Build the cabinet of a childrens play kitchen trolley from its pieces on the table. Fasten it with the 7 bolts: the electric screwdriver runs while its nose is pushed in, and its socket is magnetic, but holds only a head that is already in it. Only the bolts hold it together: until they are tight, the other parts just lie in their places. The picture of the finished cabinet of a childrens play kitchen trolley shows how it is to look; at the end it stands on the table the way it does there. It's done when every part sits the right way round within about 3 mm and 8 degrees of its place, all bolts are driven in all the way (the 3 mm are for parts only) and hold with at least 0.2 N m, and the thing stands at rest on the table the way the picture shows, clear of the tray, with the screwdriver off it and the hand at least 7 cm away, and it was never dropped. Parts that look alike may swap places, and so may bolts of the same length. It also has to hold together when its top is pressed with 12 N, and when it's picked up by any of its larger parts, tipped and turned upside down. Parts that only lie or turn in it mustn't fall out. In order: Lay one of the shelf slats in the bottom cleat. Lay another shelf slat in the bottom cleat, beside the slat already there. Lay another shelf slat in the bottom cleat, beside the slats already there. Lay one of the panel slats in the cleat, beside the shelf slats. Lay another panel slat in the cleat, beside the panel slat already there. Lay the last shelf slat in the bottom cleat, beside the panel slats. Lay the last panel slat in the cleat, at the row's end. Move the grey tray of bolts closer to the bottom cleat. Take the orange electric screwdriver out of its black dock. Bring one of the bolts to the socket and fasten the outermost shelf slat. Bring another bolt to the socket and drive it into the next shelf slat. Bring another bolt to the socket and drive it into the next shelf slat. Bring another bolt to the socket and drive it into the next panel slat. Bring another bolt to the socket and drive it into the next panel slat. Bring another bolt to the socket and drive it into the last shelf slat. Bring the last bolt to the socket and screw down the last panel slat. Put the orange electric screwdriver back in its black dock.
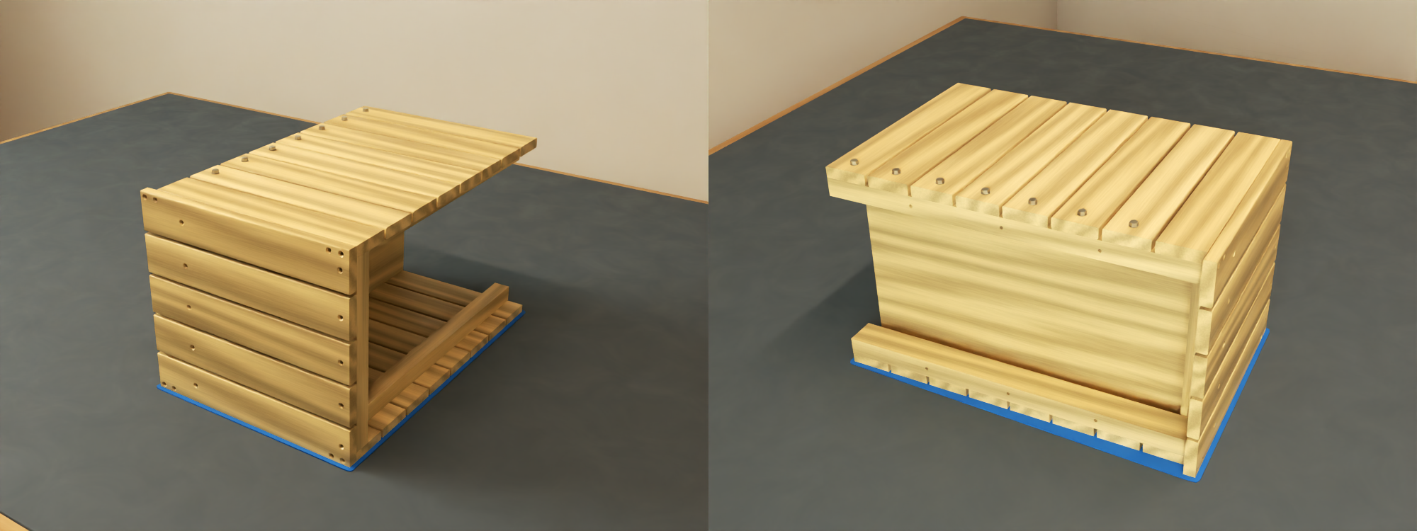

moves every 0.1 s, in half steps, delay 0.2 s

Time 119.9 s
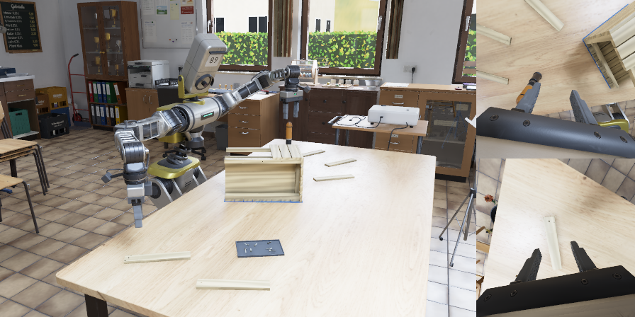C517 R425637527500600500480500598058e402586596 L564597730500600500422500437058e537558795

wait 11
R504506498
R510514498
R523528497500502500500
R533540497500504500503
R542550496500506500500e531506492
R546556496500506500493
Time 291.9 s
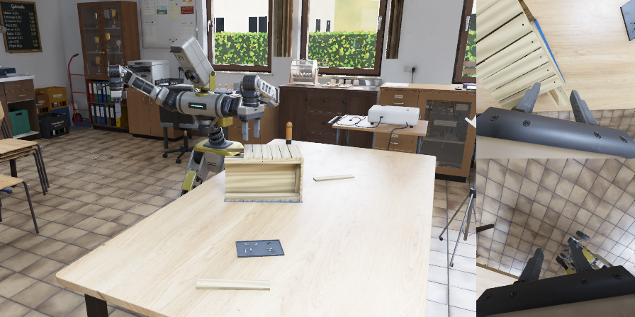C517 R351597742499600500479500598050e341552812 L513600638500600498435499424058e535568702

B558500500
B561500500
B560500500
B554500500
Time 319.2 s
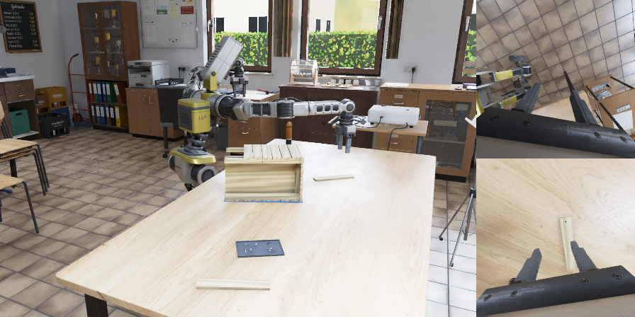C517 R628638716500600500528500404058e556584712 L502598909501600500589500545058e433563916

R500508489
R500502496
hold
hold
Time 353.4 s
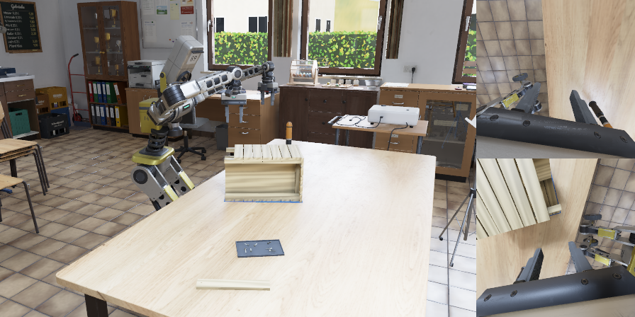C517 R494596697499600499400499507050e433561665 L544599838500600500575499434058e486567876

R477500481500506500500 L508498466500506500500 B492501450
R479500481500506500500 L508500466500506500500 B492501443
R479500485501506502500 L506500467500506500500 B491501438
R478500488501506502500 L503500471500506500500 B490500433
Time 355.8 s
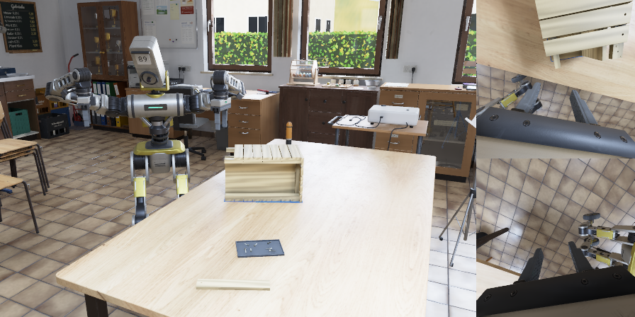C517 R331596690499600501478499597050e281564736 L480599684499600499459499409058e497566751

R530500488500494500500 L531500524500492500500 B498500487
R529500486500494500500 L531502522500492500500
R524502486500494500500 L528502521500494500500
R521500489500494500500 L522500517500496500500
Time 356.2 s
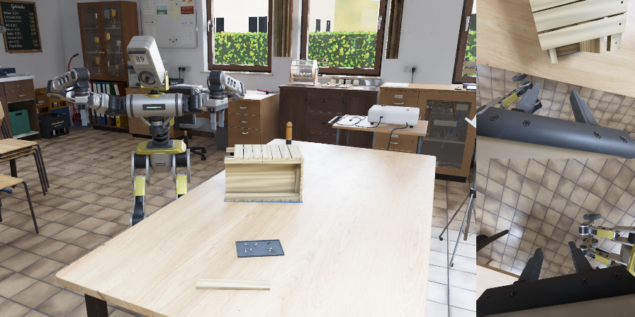C517 R329596693500600501479499598050e281562741 L478599684499600499457499409058e498567750

R513498495e511490495 L513498512
R506500498 L504500505502498499500e500494506
hold
L500500500
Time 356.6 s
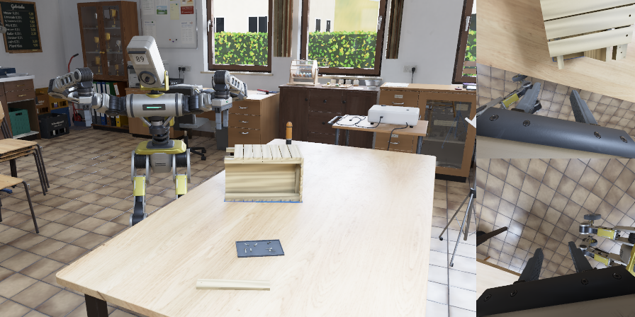C517 R334596690499600501475499597050e284561738 L483599687500600499460499408058e501568754

hold
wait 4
B504500499
R498500501 L497500499 B510500497
R496502500 L495502493 B517500495
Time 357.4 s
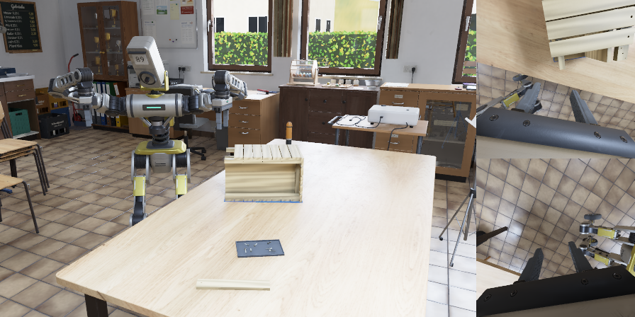C517 R334596690500600501475499597050e284561738 L483599688500600500461500408058e501567754

R494502500500502500500 L494502492500502500500 B523500494
R494500502 L493500494 B529500492
R494500502 L494500496500502500500 B535500491
R494500502500502500500 L493500494 B540499489
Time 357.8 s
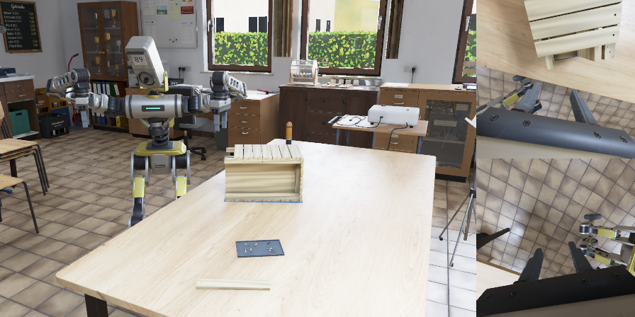C517 R332596684500600501478499598050e283561734 L481599677500600500459499409058e500567745

R494500500 L495502493 B545499487
R494500502 L493502494500502500500 B550499486
R496500502 L496500495 B555500485
R498500501500502500500 L498500494 B559499484
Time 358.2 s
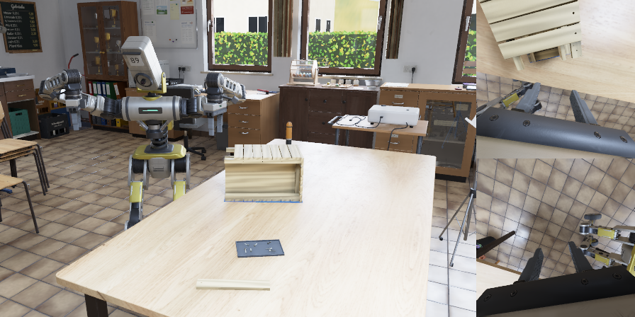C517 R328596668500600500482499598050e281561721 L476599655500600500455499411058e498567724

R496500502 L496500495 B562499483
L494500496500502500500 B565499482
R496502502 L495500498 B568499481
L497502497 B571499481
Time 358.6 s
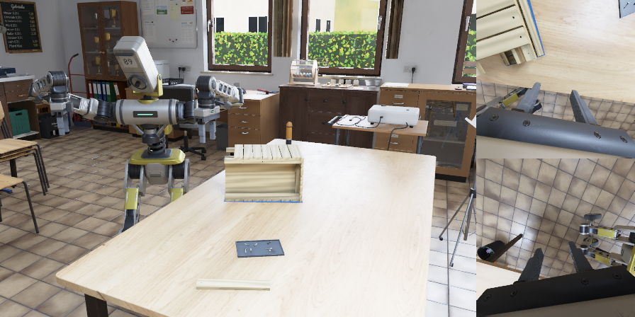C517 R322596646500600500488500599050e278561702 L469599624500600500450499413058e495567693

R496500502 B572499480
R498500501502502499500 B573498480
R498500501 L498500501 B573498480
L497500499 B573499480
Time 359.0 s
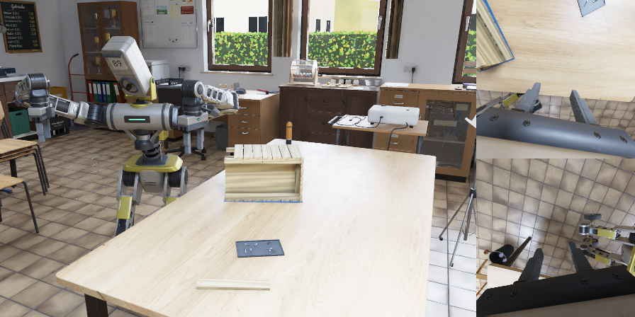C517 R314596620500600501494499600050e274562678 L460600588500600500444499417058e490567656

R500500500 B573499479
B572499480
B570499481
L503500501 B568499481
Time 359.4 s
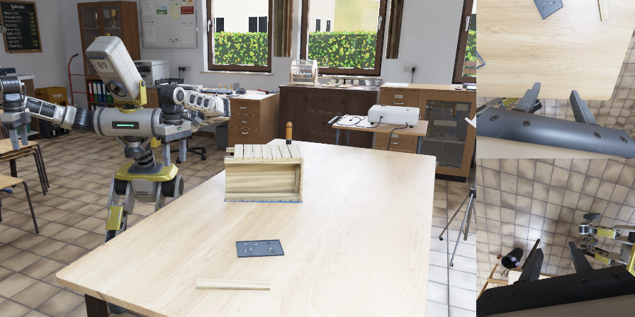C517 R305596593500600501501499600050e268562654 L448600552499600500439499421058e482567618

R502500499 B565499482
L501500502 B562499483
R502500499500498500500 L503498503 B558499484
R502500499 L503498503 B554499485
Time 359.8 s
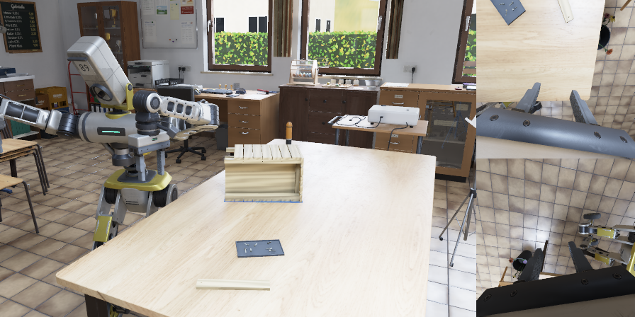C517 R295596568500600501507499600050e262562631 L436600520500600500435500424058e474567583

R503500497 L503500503 B550499486
R503498497 L506500504500498500500 B545499488
R503498497 B540500489
R506500498498498501500 L508498503 B534500491
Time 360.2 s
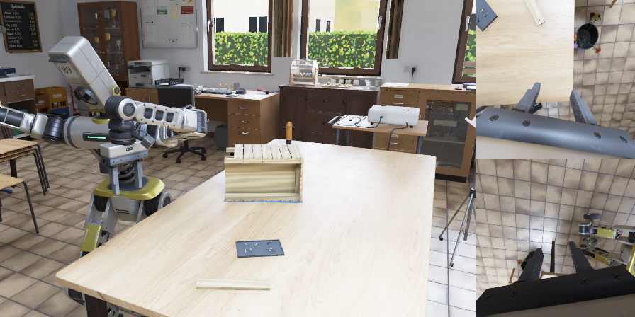C517 R286596549500600501510499599050e256562613 L425600496500600500432499427058e465567556

R506500498 L508498503 B528500492
R506500498500498500500 L508500503500498500500 B522500494
R504498498 L506500504 B516500495
R505500496500498500500 L508500503500498500500 B509500497
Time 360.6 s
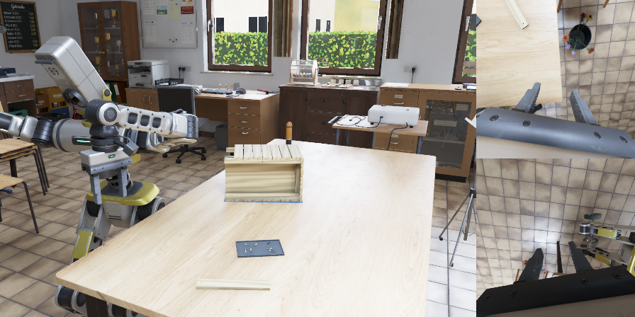C517 R282596537500600501512499599050e252561601 L420600482500600500430500428058e460567539

R505500496 L509498505
R505498496500498500500 L509498505500498500500
R506498498 L508500503
hold
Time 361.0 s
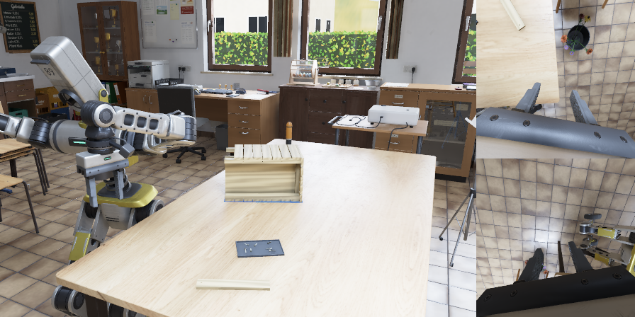C517 R281596534500600501511499599050e251561596 L420600479500600500431500428058e459567534

R500502500 L500500500
hold
hold
hold
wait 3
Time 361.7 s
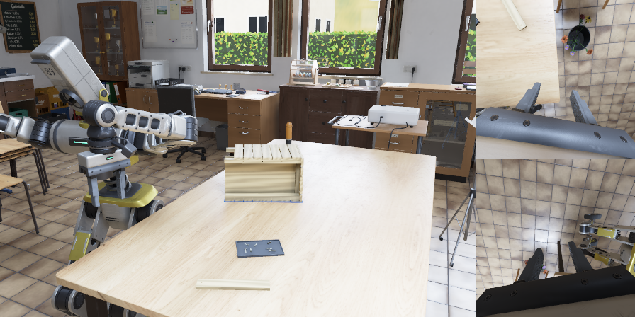C517 R282596533500600501511499599050e251561596 L420600479500600500431500427058e460567535

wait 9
L504502500
L514508503500496500500
L529516503500492500500
L547524504500490500500
L563530506500486500500
L575534508500482500500
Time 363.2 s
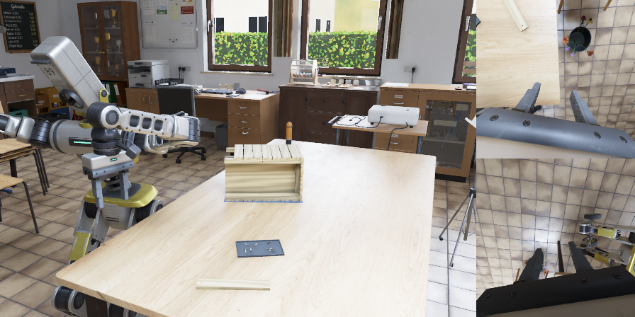C517 R282596533500600501511499599050e251561596 L423601480500600500434500425058e462569536

L581538508500482500500
L584540509500482500500
L584540511500480500500
L582538510500480500500
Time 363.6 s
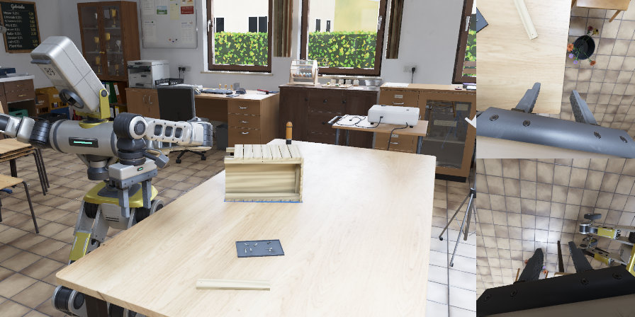C517 R282596533500600501511499599050e251561596 L439608481499600500443500418058e472574542

L582540510500482500500
L582542510500482500500
L584542509500480500500
L582542510501480497500
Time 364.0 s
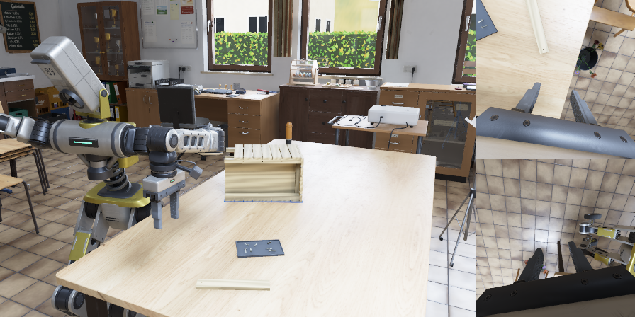C517 R282596533500600501511499599050e251561596 L457617483499600500455499411058e480580549

L582540510501480497500
L581538508500482500500
L581538508500482500500
L583540507500480500500
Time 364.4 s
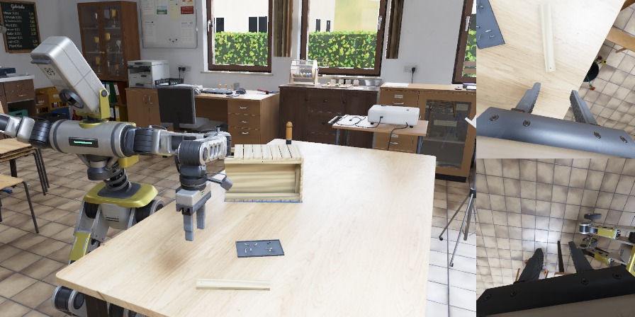C517 R282596533500600501511499599050e251561596 L474626485500600500469500405058e484584555

L584540509499480498500
L583538507499482498500
L578534505500482500500
L569532504500484500500
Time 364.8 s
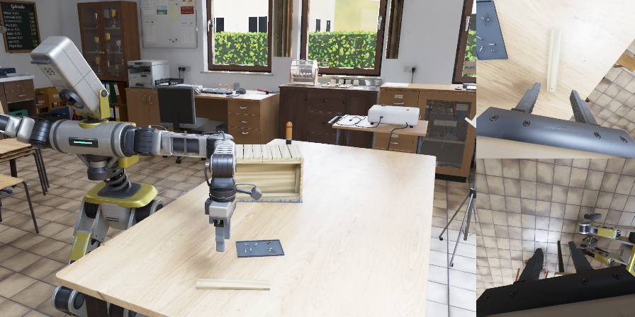C517 R282596533500600501511499599050e251561596 L492635487500600500483500401058e486587558

L554526506499488498500
L536518504499492498500
L520510502
L509504501
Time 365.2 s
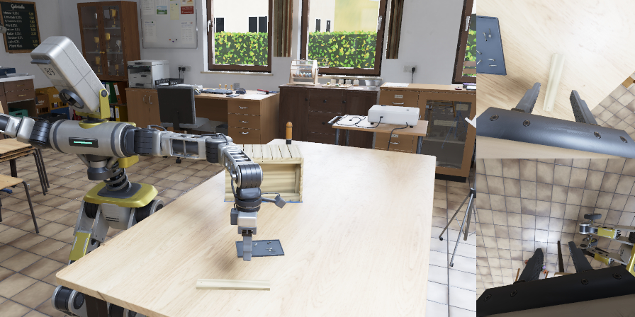C517 R282596533500600501511499599050e251561596 L507642488500600500494500400058e485588556

hold
L501500502500498500500
Le502492504
Re500500500
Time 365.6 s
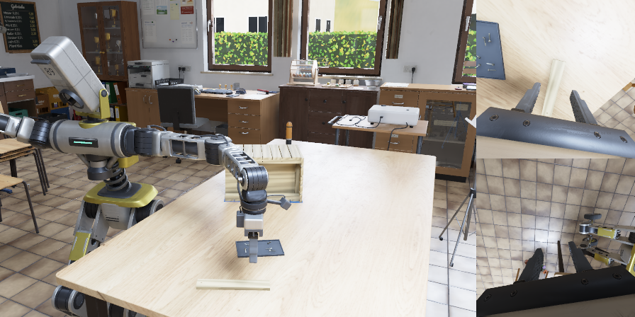C517 R282596533500600501511499599050e251561596 L510643488500600500496500400058e485588556

Le500496500
hold
L499498498
hold
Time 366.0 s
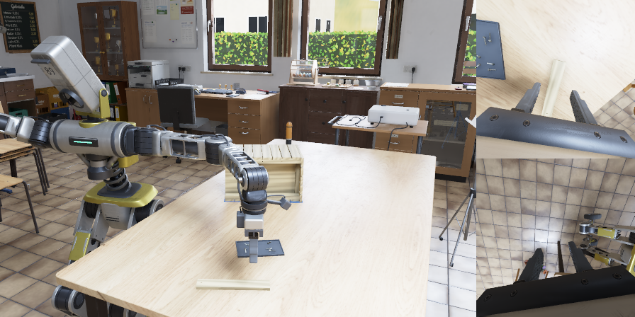C517 R282596533500600501511499599050e251561596 L510643488500600500497500400058e485588556

hold
hold
hold
hold
hold
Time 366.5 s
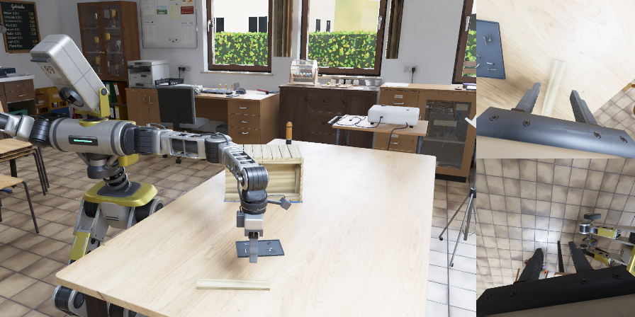C517 R282596533500600501511499599050e251560596 L510643488500600500497500400058e485587556

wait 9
L500500500500502500500
L497502499500510500500
L494506500500522500500
L487510501500538500500
L485512500498552501500
L482512499498562501500
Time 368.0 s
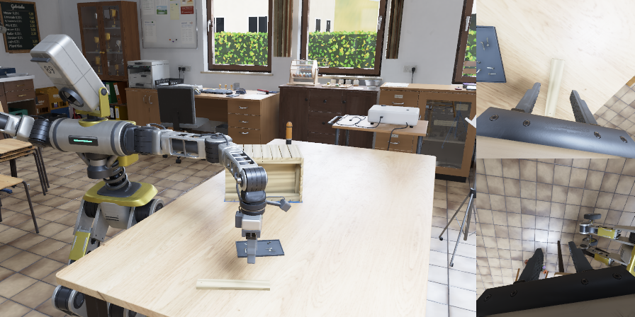C517 R282596533500600501511499599050e251560596 L509644488500600500485500401058e485588556

L481514501500568500500
L481514501500570500500
L481514501500570500500
L481514501500570500500
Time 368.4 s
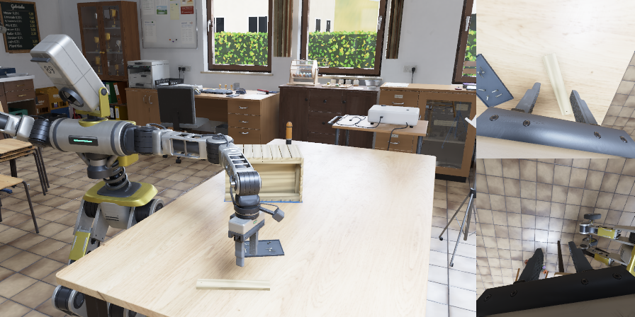C517 R282596533500600501511499599050e251560596 L505647489500600500442500419058e486588558

L480514499500570500503
L480516498500570500500
L478516500500570500494
L478516500500572500500
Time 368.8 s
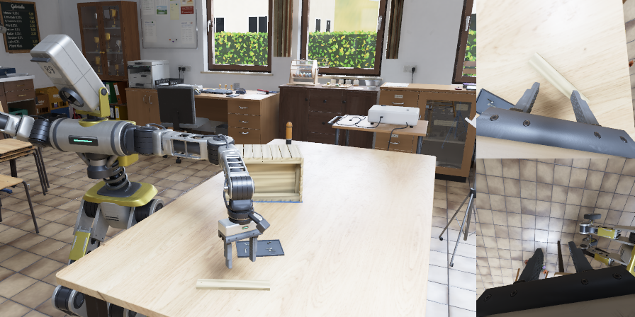C517 R282596533500600501511499599050e251560596 L501650489500600500409500459061e487589559

L478514500500572500500
L481514501501570502500
L481514501501570502500
L480514499498570501500
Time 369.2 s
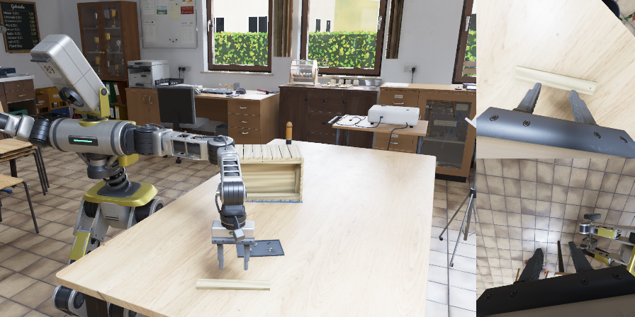C517 R282596533500600501511499599050e251560596 L497653489500600500401500512055e487590559

L480514499498570501503
L481512501500570500500
L481514501500570500500
L478516500500570500496e498494496
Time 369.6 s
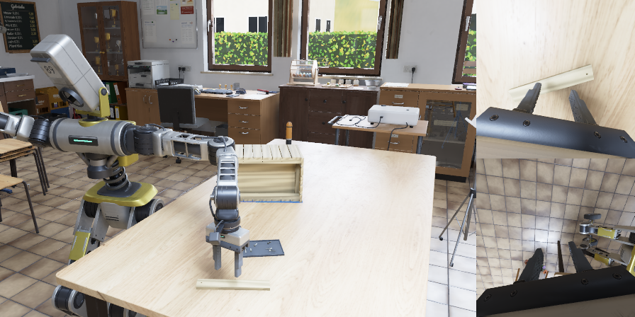C517 R282596533500600501511499599050e251560596 L493656489500600500420500560058e487591560

L478516500500570500500
L478516500500570500500
L481518501500568500500
L485518500500558500500
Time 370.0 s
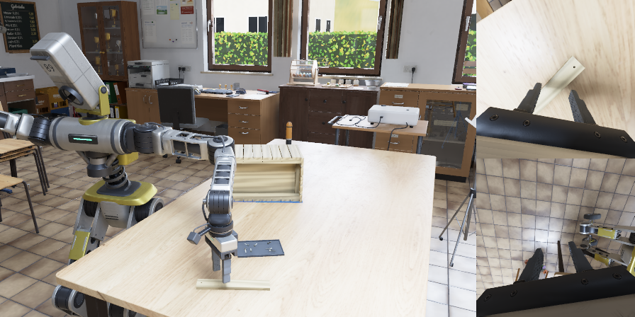C517 R282596534500600501511499599050e251559596 L488660489500600500461500592054e487590559

L487518501500544500500
L491520499500528500500
L495522498500514500500
L499516498
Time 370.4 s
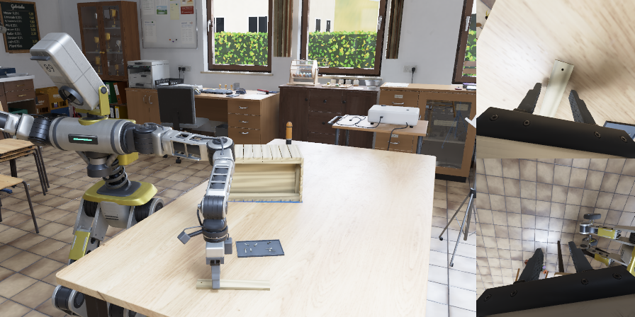C517 R282596533500600501511499599050e251559596 L485663489500600500499500600054e487591559

L500510500
L501504502500500500500
hold
hold
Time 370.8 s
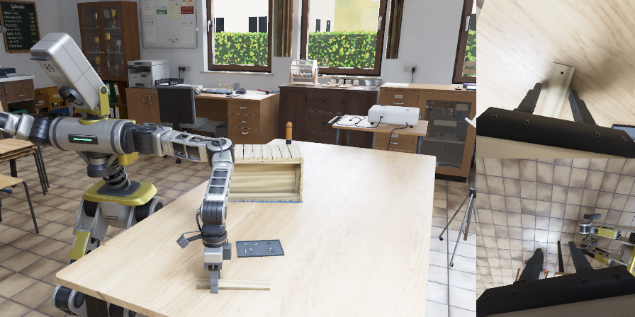C517 R282596533500600501511499599050e251559596 L485667489500600500503500600054e486592558

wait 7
L500500500500500500460
L500500500500500500460
L500500500500500500460
L500500500500500500490
